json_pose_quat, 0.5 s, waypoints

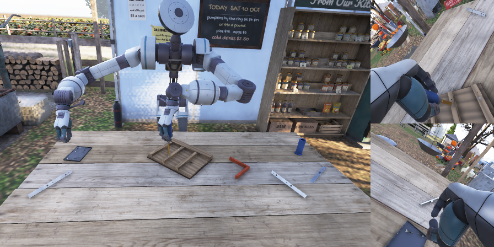R 630 -601 119, 10 6 -99, 99 2 10, 0, tips 24 45 133, 27 72 135, 8 55 93. L 662 -49 167, -3 18 -98, -91 41 10, 21, tips 20 -31 153, 33 -74 154, 9 -72 155. Base. Camera 1712 -74 750, -90 10 -43, 8 100 5
{"right": {"position": [0.630, -0.601, 0.119], "rotation": [0.016, 0.697, 0.715, 0.057], "gripper": 0.000, "thumb": [0.024, 0.045, 0.133], "index": [0.027, 0.072, 0.135], "middle": [0.008, 0.055, 0.093]}, "left": {"position": [0.662, -0.049, 0.167], "rotation": [0.037, -0.538, 0.838, 0.085], "gripper": 0.021, "thumb": [0.020, -0.031, 0.153], "index": [0.033, -0.074, 0.154], "middle": [0.009, -0.072, 0.155]}, "base": [0.000, 0.000, 0.000]}

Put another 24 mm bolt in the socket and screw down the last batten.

{"right": {"position": [0.630, -0.602, 0.051], "index": [0.027, 0.071, 0.136], "middle": [0.008, 0.054, 0.092]}, "left": {"position": [0.662, -0.049, 0.168], "gripper": 0.007, "thumb": [0.023, -0.060, 0.144], "index": [0.030, -0.059, 0.148], "middle": [0.008, -0.060, 0.149]}}
